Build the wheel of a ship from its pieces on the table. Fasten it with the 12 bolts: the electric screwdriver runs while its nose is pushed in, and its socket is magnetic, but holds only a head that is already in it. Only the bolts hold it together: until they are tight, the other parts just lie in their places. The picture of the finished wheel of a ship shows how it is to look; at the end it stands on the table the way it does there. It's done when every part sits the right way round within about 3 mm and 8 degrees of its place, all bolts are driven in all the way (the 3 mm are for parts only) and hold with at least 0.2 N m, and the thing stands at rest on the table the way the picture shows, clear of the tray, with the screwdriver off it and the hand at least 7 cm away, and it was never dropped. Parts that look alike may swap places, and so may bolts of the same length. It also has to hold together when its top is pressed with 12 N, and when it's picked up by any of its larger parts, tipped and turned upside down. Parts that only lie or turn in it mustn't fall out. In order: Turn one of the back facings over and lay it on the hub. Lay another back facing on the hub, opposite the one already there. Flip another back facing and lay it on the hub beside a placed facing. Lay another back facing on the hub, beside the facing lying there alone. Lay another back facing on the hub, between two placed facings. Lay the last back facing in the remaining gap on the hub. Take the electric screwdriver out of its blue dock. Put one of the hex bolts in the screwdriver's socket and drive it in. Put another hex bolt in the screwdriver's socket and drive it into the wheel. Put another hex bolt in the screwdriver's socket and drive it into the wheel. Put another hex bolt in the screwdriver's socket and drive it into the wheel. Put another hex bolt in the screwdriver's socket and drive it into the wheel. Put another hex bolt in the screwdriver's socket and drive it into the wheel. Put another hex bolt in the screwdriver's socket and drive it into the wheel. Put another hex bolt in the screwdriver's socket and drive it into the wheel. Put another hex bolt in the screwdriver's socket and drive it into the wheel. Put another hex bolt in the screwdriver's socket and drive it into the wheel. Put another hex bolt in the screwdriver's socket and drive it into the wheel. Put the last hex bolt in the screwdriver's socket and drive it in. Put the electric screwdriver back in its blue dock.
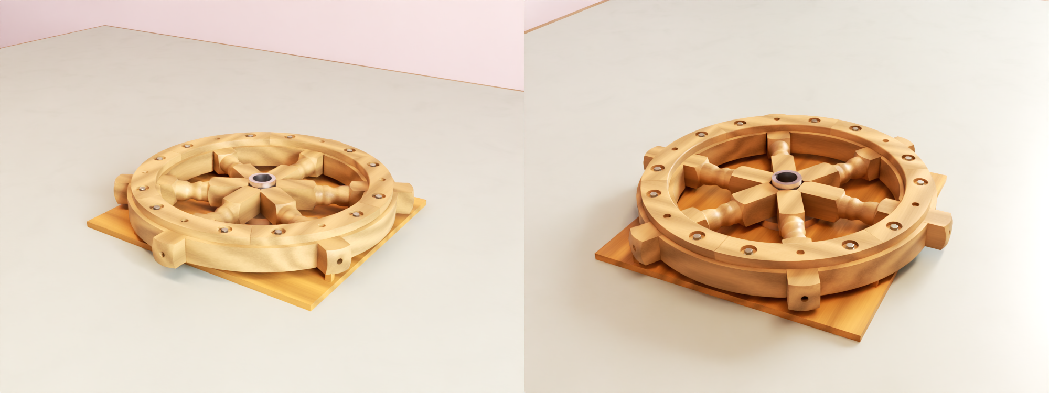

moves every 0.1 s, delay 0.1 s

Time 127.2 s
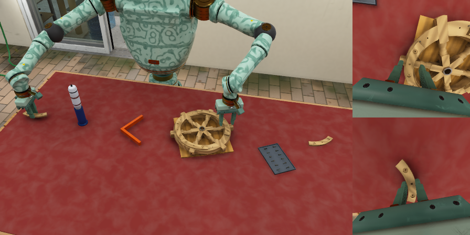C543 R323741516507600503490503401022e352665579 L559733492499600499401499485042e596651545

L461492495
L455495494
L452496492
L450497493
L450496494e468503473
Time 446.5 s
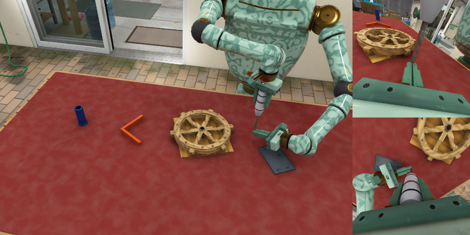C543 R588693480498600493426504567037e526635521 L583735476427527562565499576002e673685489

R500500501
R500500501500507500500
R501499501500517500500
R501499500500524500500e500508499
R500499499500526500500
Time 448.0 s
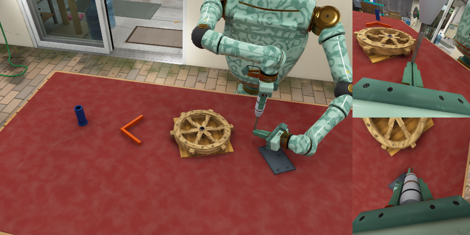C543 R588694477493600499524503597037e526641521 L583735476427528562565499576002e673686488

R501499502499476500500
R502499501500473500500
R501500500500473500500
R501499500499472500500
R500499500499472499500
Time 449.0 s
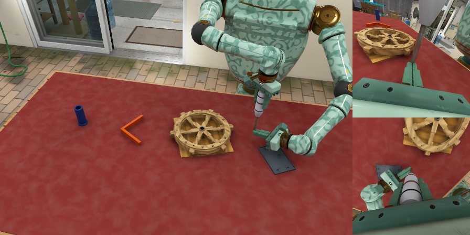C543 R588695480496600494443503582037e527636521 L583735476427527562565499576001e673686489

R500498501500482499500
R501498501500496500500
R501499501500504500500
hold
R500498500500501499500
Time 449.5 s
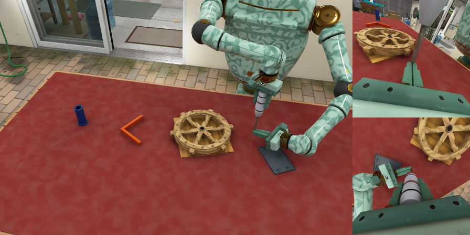C543 R588695480497600493426503567037e527636521 L583735476427527562565499576002e673685489

R500497500
R500496500
hold
hold
hold
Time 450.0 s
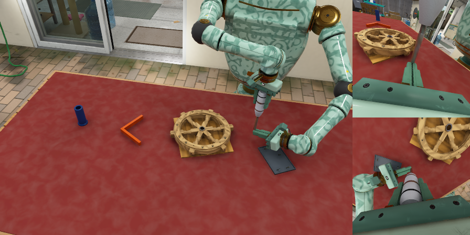C543 R588694480498600493426503567037e527636521 L583735476427527562565500576002e673685489

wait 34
R501498501
R500499501
hold
R500499501
L500500501500501500514
L500500501500500500508
hold
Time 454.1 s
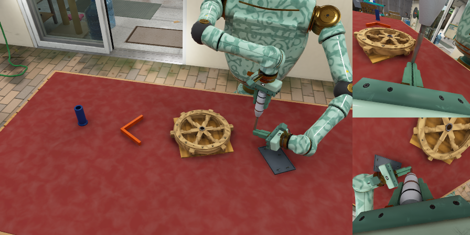C543 R588695480498600493426503567037e526636521 L583735476427527563565499576007e672685489

hold
hold
hold
R500497501 L502499499
R500496501 L504499498
R498494501 L507499495499499498500
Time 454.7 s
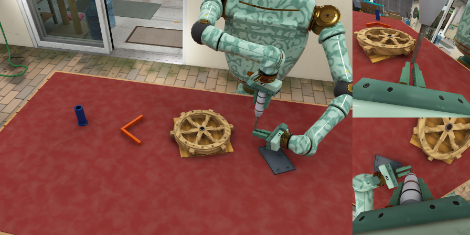C543 R588694480498600493426504567037e526636521 L584735476427527562565499576009e673685489

R494493501 L511498491497497496500
R487493501 L515497487493494491503
R478496502 L517496484489489485500
R469499503 L518495482486483477500
R461501505 L518496480485479470500
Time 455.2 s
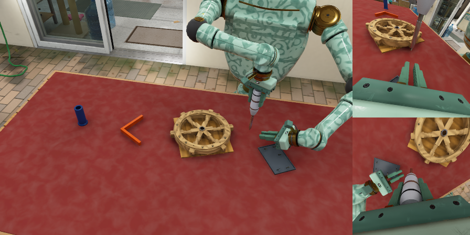C543 R581693481498600493426504567037e522634522 L591735469426547549555498584012e682680488

R458502506 L520497479485476466500
R461503505 L522500479487475464500e509465488
R469503503 L525505480491475463500
R479501502 L526510481495474461500
R487499501 L525512483497475462500
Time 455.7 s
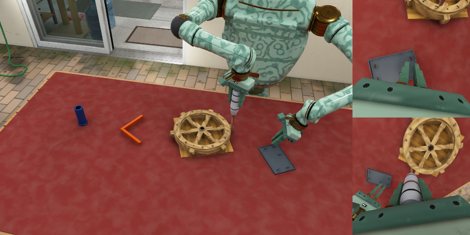C543 R561695483498600493426504567037e506635529 L605735458461592508513497599012e691663483

L522512486499478466500
R499499501 L517511491502482472500
L511508496503487480500
L506505499502492487500
hold
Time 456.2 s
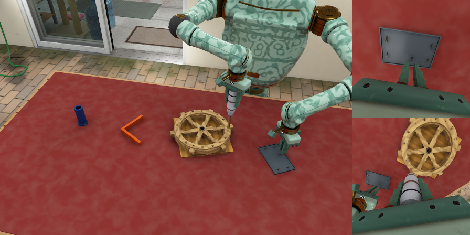C543 R559695483498600493426504567037e504635531 L616740453508600503480499598012e674658476

L501500501
hold
hold
hold
hold
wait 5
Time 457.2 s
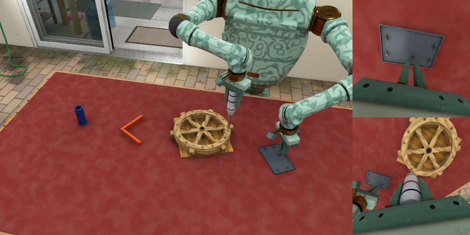C543 R559695483498600493426504567037e504635531 L616740453511599503478499598012e671658475

hold
hold
hold
hold
hold
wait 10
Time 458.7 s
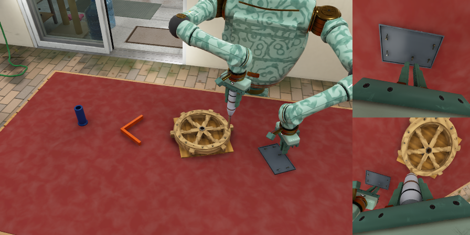C543 R559695483498600493426504567037e504635531 L616740453511599503478499598012e671658475

hold
hold
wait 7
R500500501 L501501501
R500502501 L501504501
R500504501 L500507500
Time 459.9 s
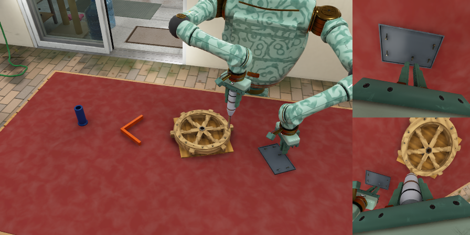C543 R559695483498600493426504567037e504635531 L616741453511599503478499598012e671658475

R500504500 L499508500
R500504500 L500508501
R500503501 L500507501
R501501501 L500505500
R502499501 L501504500
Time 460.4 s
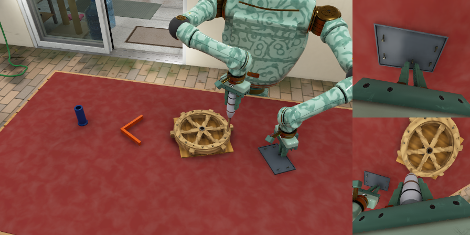C543 R559698483498600493426504567037e504636531 L616745453511599504478499598012e670660475

R501499502 L501503500
R499499503 L500502501
R498499501 L500501501
R498498499 L500501501500500500488
R500498498
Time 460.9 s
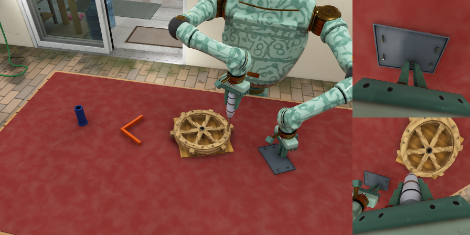C543 R559698483498600492426504567037e504637531 L616746453511599503478499598012e670661476

R503498499
R503499501
R502498503
R499498503
R497498502
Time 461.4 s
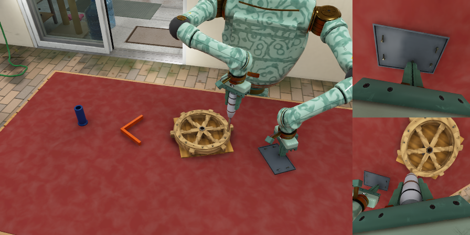C543 R560698483498600492426504567037e504636530 L616746453511599503478499598002e670661476

R497498499
R499498497
R501499499
R502499502
R501500502
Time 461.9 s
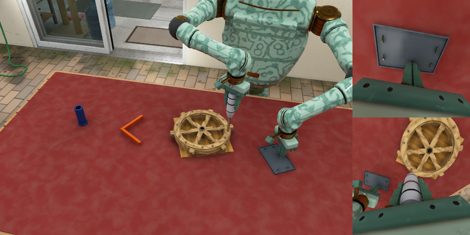C543 R559698483498600493426504567037e504637531 L616746453511599503478499598002e670661476

hold
hold
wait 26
R500499501 L501499501
R500500501 L500497501
R501501501 L498492501499502503500
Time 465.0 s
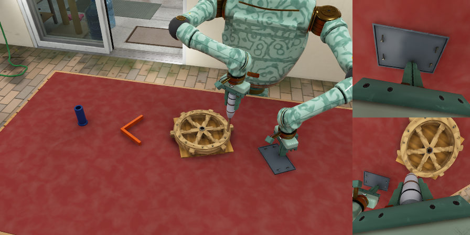C543 R559699483498600493426504567037e504637531 L616746453511599503478499598002e670661476

R501502501 L495487503498505508500
R501502500 L490484506498510515500
R500503501 L484483510498515522500
R500504501 L478484514500520530500
L473485518502523536500
